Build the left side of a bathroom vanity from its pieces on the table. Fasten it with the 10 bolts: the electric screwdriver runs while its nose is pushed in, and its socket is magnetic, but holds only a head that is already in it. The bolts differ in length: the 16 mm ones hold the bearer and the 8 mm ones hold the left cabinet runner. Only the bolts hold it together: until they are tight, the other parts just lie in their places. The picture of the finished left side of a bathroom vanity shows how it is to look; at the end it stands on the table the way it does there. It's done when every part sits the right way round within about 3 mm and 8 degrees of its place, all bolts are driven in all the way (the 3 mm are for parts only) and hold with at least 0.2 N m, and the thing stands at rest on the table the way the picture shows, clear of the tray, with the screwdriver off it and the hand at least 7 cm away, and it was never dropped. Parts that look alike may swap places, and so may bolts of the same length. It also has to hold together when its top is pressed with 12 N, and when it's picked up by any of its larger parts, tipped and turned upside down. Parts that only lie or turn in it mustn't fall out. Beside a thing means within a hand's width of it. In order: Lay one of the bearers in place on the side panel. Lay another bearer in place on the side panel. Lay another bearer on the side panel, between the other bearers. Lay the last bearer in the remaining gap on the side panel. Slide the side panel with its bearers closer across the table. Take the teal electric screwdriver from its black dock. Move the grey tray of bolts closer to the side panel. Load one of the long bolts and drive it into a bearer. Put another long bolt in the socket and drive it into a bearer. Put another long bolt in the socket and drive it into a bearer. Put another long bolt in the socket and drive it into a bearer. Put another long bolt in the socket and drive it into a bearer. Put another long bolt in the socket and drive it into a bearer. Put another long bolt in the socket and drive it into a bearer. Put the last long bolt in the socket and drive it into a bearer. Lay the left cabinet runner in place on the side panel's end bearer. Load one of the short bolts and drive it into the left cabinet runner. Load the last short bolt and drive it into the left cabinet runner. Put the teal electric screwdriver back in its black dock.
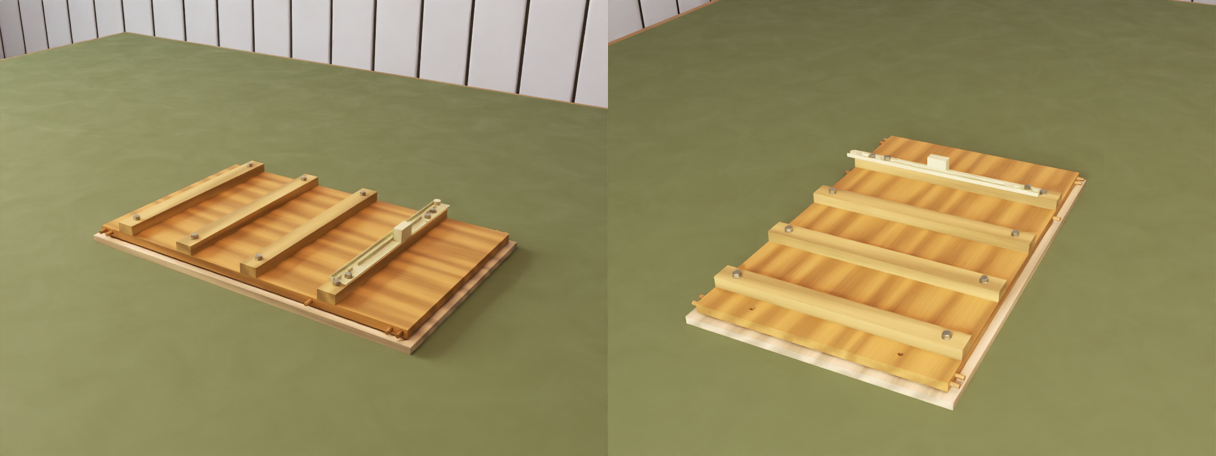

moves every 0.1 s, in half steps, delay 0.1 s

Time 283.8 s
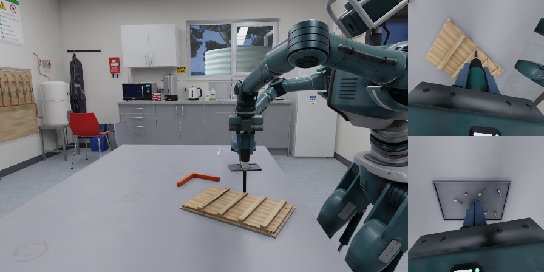C510 R547598564499600500405499468002e597501602 L535557474501600500600499493030e559476406

L499512498
hold
hold
Le499498503
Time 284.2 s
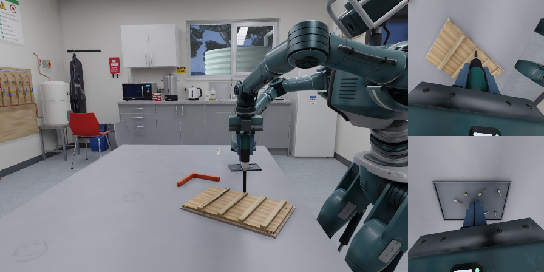C510 R547598564499600500405499468002e597501602 L535557474501600500600499493030e559476406

L499512498
hold
hold
hold
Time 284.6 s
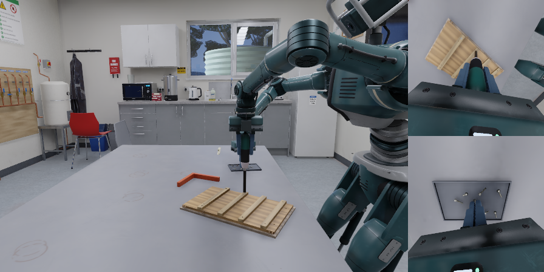C510 R547598564499600500405499468002e597501602 L535558474501600500600499493030e559476407

hold
L501510497
hold
hold
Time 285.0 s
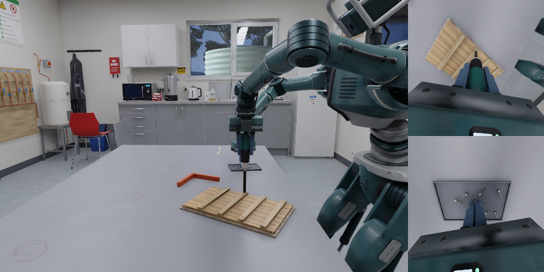C510 R547598564499600500405499468002e597501602 L536558474501600500600499493030e559476407

L500510500
hold
hold
L499510498
